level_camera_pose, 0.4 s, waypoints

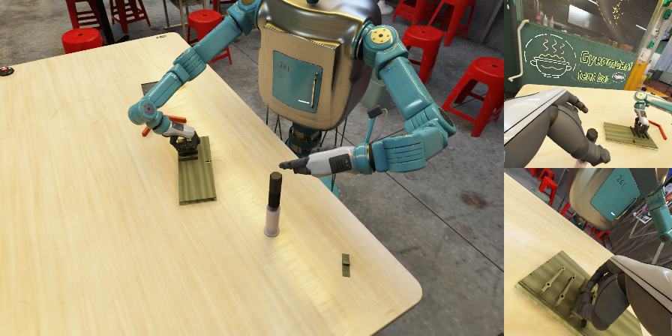R -221 792 879, 7 100 1, 99 -7 16, 0, tips 18 35 107, 19 54 108, 7 45 63. L 113 521 552, -42 58 70, 86 0 51, 53, tips 15 -1 125, 15 -93 125, 6 -44 74. Base. Camera 833, 0 71 71, 100 -1 0
R445698470507600501599493516000t500500500i500500500m500500500 L528630388458558570586500551053t500500500i500500500m500500500 B500500500

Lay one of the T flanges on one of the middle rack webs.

R445699470507600501599493516000t501504498i500495497 Lm500500499
